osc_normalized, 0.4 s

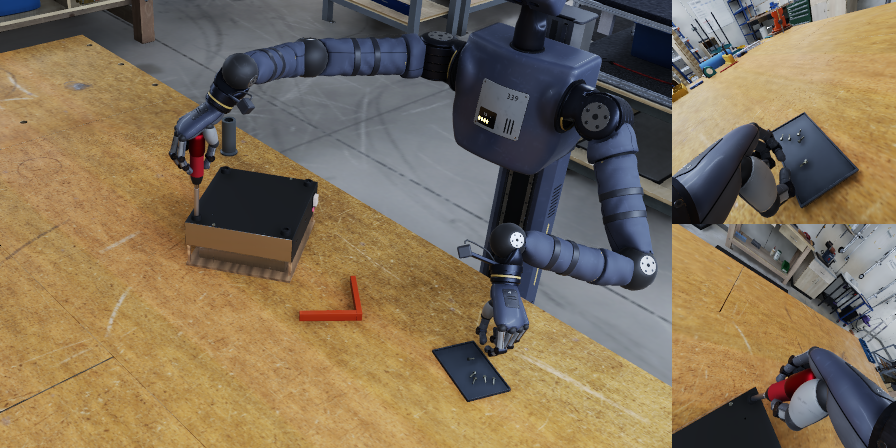R 733 -350 249, -4 0 -100, 90 -44 -4, 22, tips 15 28 123, 24 66 124, 6 66 124, -10 43 56, -22 42 51. L 537 289 26, 23 -14 -96, -53 -85 0, 2, tips 17 -35 106, 18 -60 108, 6 -44 74, -10 -40 66, -21 -39 59. Base. Camera 1741 876 1152, -64 -53 -55, -67 74 6

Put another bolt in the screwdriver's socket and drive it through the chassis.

[0.000, 0.000, 0.000, 0.000, 0.000, 0.000, 0.85, 0.000, 0.000, 0.000, 0.000, 0.000, 0.000, 0.000, 0.000, 0.000, 0.000, 0.000, 0.000, 0.000, 0.000, 0.000, 0.091, -0.046, -0.098, -0.002, 0.001, 0.145, 0.95, 0.000, 0.000, 0.000, 0.000, 0.000, 0.000, 0.000, 0.000, 0.000, 0.000, 0.000, 0.000, 0.000, 0.000, 0.000, 0.000, 0.000, 0.000]
